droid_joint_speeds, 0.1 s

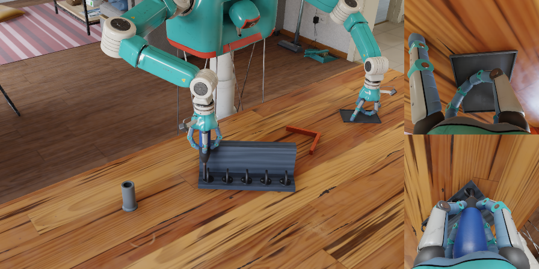R joints 38 83 -56 103 83 -71 -109, 390 -465 910, 0 1 -100, -75 66 0, 28, tips 0 -20 123, 20 0 122, 0 21 123, -22 0 122. L joints 54 42 -77 61 -101 62 25, 512 323 764, 0 -1 -100, 99 -10 0, 0, tips 0 5 111, 92 0 112, 0 -6 111, -87 0 116. Torso joints 521. Base. Camera 1240 -1269 1702, -62 57 -54, 68 73 0

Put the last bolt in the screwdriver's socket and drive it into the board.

[-0.01, 0.02, 0.00, 0.02, 0.00, 0.01, 0.01, 0.90, 0.000, 0.000, 0.000, 0.000, 0.000, 0.000, 0.000, 0.000, 0.000, 0.000, 0.000, 0.000, 0.04, 0.07, 0.01, 0.13, 0.00, 0.06, 0.07, 1.00, 0.000, 0.000, 0.000, -0.010, 0.000, 0.006, 0.000, 0.000, 0.000, 0.010, 0.000, 0.017, 0.000, 0.000, 0.000, 0.00]
